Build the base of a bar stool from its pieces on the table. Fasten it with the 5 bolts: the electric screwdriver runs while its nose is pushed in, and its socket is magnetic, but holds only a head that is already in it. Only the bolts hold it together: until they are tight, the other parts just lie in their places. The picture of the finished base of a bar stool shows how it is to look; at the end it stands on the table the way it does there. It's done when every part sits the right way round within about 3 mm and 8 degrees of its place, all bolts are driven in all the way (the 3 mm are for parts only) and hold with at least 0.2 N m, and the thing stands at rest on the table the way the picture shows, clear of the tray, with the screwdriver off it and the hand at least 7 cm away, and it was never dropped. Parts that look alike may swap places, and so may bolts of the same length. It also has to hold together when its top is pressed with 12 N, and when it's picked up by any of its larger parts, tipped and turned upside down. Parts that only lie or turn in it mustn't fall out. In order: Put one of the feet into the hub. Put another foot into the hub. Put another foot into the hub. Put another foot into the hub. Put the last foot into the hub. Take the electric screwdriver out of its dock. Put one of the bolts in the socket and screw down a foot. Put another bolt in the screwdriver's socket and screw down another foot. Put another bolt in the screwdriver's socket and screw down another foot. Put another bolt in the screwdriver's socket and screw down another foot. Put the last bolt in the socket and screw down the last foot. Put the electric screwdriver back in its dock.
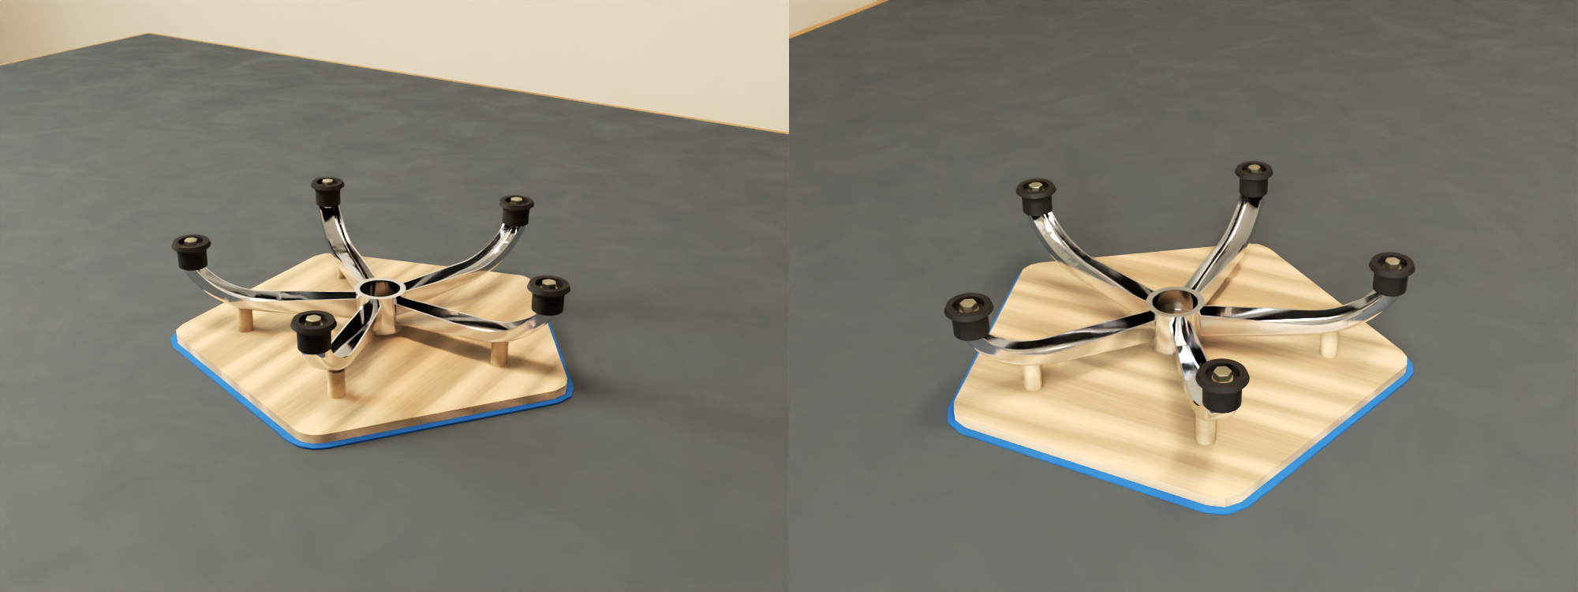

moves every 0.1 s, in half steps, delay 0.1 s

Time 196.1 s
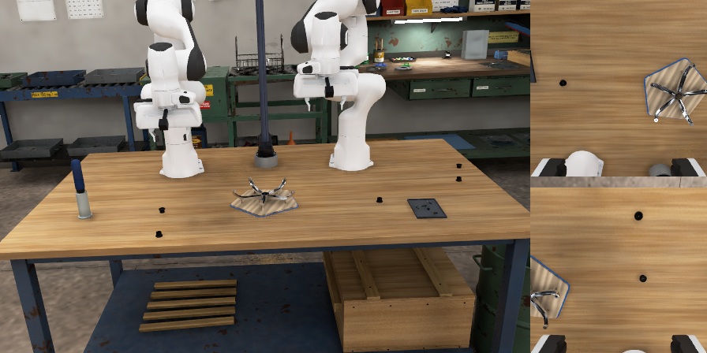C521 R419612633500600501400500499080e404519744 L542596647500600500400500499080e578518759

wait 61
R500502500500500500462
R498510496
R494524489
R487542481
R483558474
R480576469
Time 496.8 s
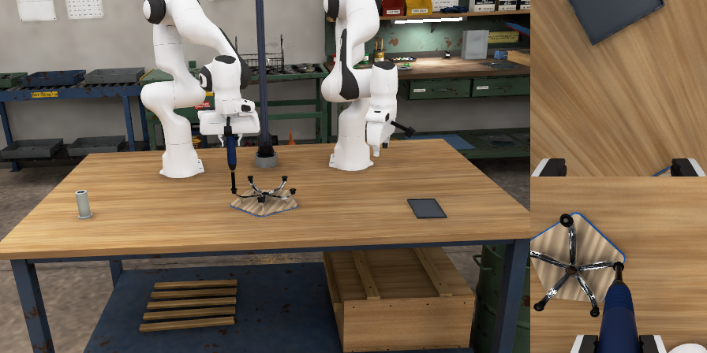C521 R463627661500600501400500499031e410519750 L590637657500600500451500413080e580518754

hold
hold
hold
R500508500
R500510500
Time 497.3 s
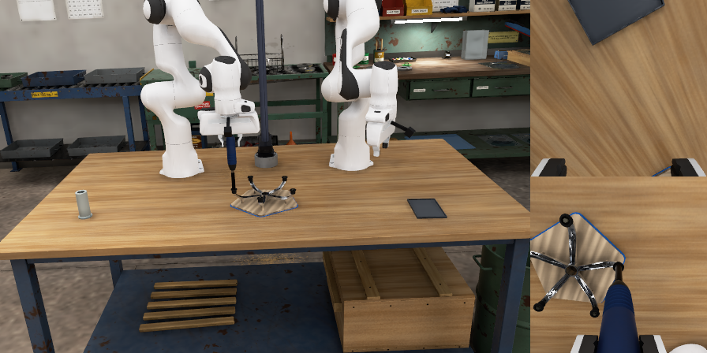C521 R463628661500600501400500499031e410519750 L590637657500600500451500413080e580518754

hold
hold
R499508502
hold
hold
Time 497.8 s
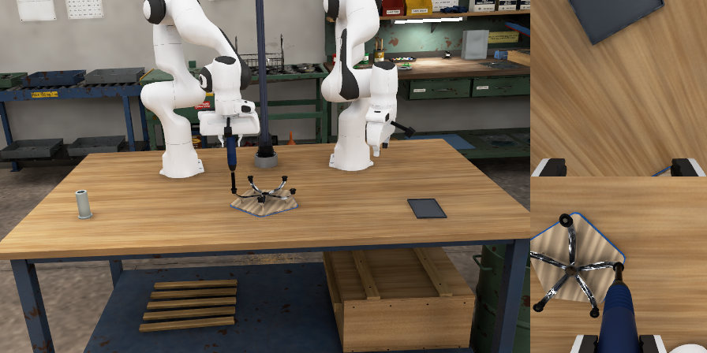C521 R463628661500600501400500499031e410519750 L590637657500600500451500413080e580518754

hold
R499510502
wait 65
R499506502
R499496502
R499478502
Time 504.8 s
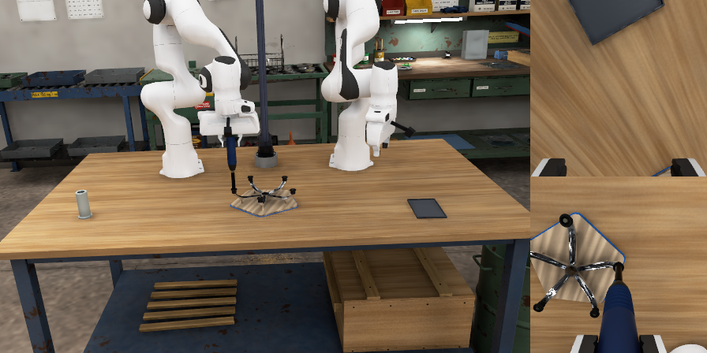C521 R463628661500600501400500499031e410519750 L590637657500600500451500413080e580518754

R500454503
R499424502
R494400498
R478394494
R451406495
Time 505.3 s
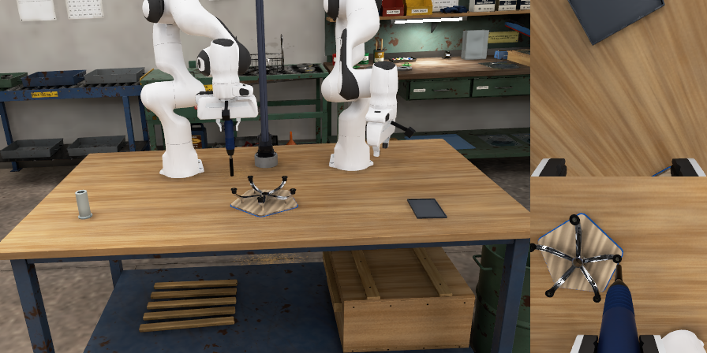C521 R462611661500600501400500499031e407519758 L590637657500600500451500413080e580518754

R422432495
R400466495
R389490493
R386502491
R386500488
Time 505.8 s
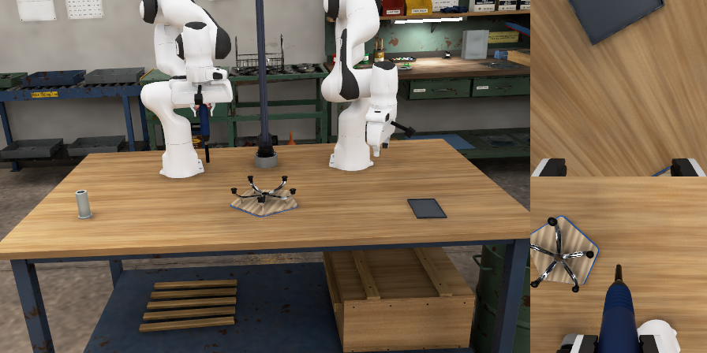C521 R439600660500600501400500499031e403520770 L590637657500600500451500413080e580518754

R387498489
R387494492
R391494497
R391494500
R391494494
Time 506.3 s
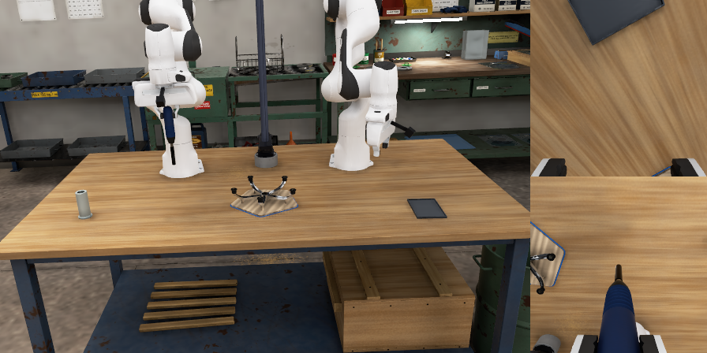C521 R410600658500600501400500499031e400521774 L590637657500600500451500413080e580518754

R390496489
R387496486
R386496488
R386500488
R390504489
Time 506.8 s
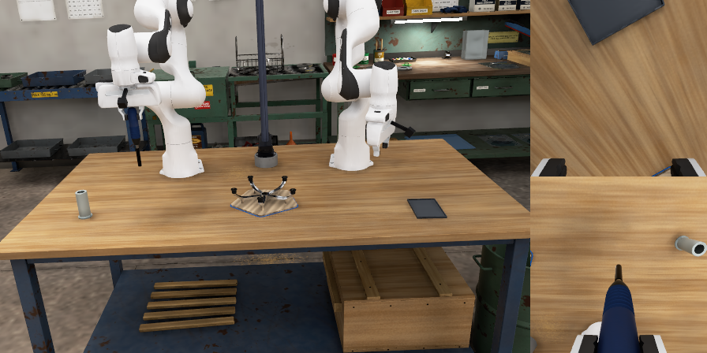C521 R382600655501600501400501499031e399520771 L590637657500600500451500413080e580518754

R390504492
R389500493
R389500493
R390502492
R391508487
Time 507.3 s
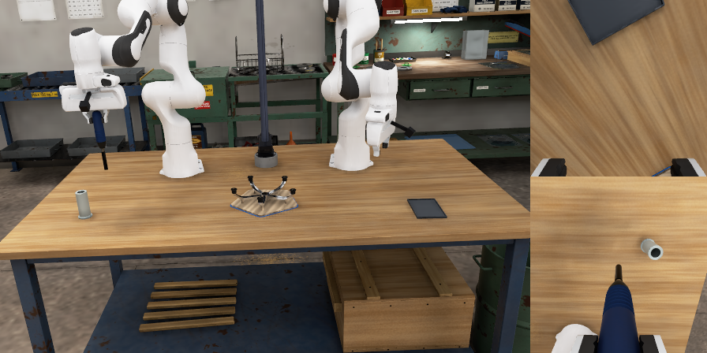C521 R353601653501600501400501499031e396519762 L590637657500600500451500413080e580518754

R398522485
R423546488
R450564493
R476568497
R490564502
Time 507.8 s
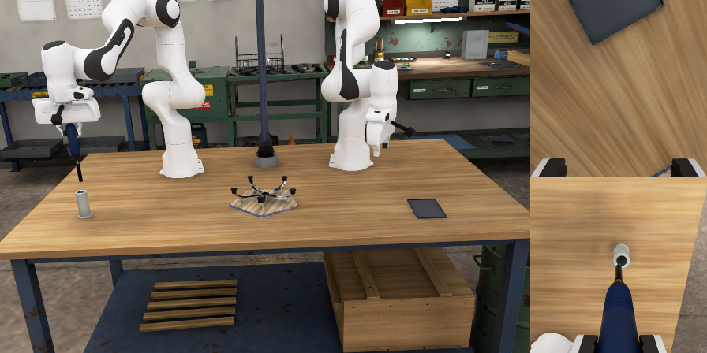C521 R333611650501600501400501499031e392519747 L590637657500600500451500413080e580518754

R500560503
R500562503
R499562502
R499560502
R500556500
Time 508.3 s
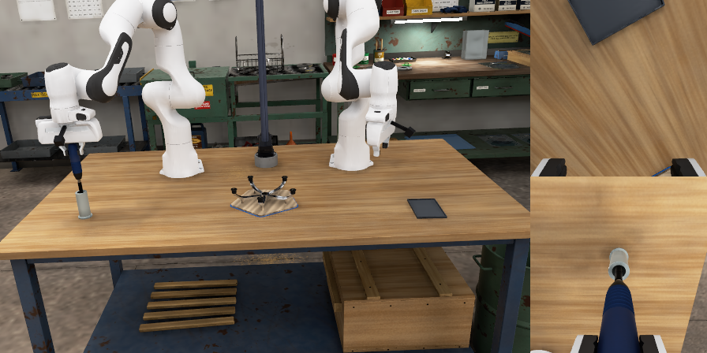C521 R332628651500600501400500499031e391520739 L590637657500600500451500413080e580518754

R500550500
R498536499
R497520500
hold
hold
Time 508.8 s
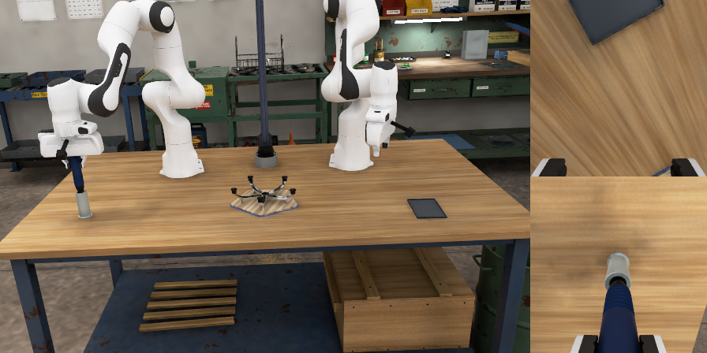C521 R332638651500600501400500499031e389522731 L590637657500600500451500413080e580518754

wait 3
R502500501
R503502500
R501504498
R501506498
R500506500
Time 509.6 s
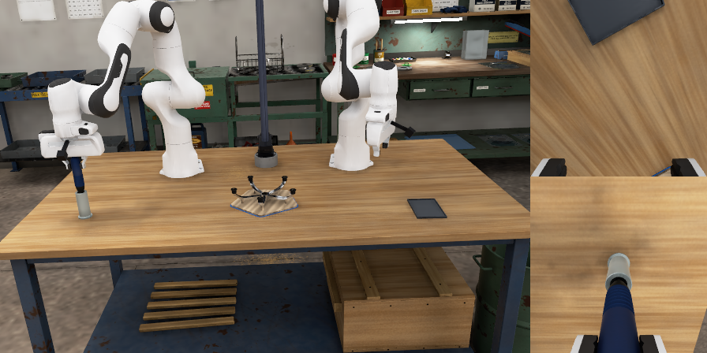C521 R332639651500600501400500499031e389522731 L590637657500600500451500413080e580518754

R500506500
R500506500
R500506500
R500506500
R500506500
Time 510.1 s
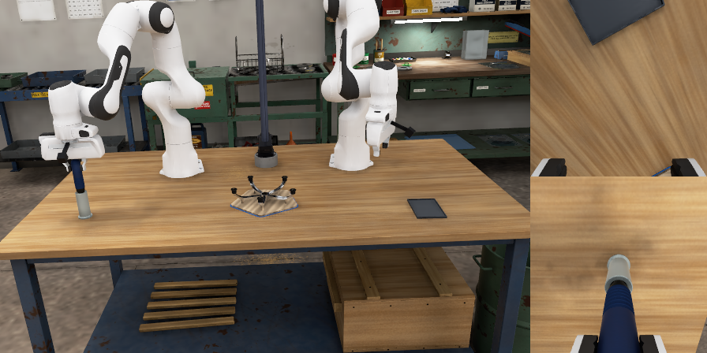C521 R332641650500600500400500499031e389523730 L590637657500600500451500413080e580518754

R500506500
hold
R500498500
hold
hold
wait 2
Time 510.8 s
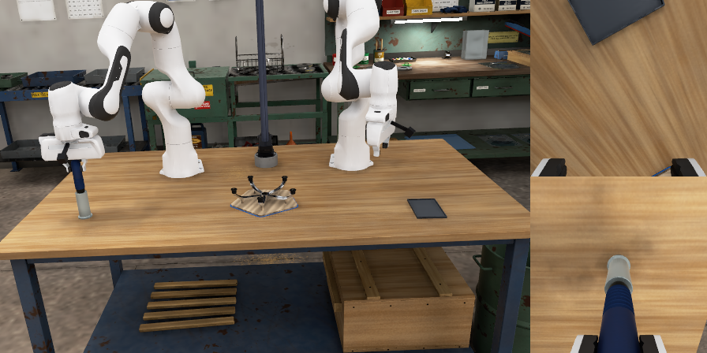C521 R332641650500600501400500499031e389523729 L590637657500600500451500413080e580518754

hold
hold
R500500503500500500540
R500500503500500500540
R500500503500500500540
R500500500500500500535
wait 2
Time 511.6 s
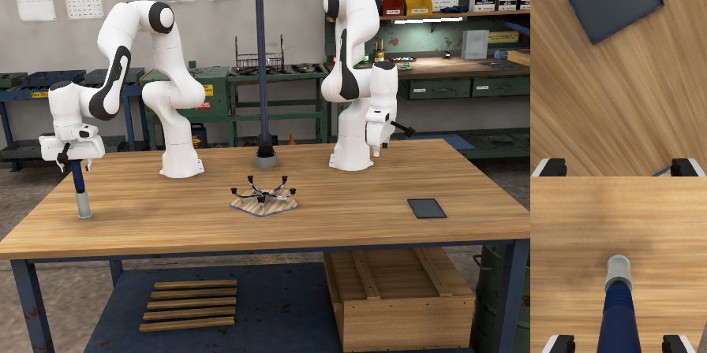C521 R332641651500600500400500499074e389523730 L590637657500600500451500413080e580518754

hold
hold
R500494500
R500482500
R498462499
R500440500
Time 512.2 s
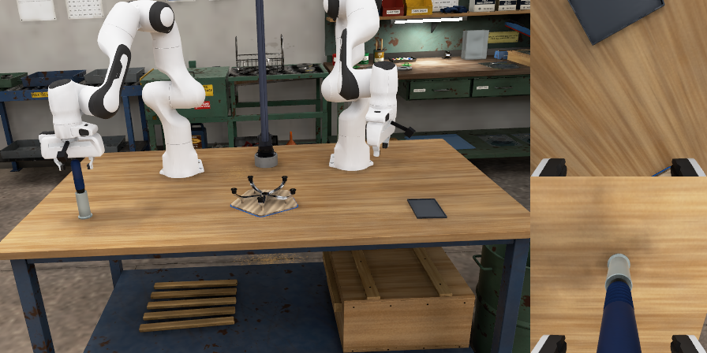C521 R332638651500600500400500499080e389523731 L590637657500600500451500413080e580518754

R500424500
R500418500
R500424500
R500434500
R500450500
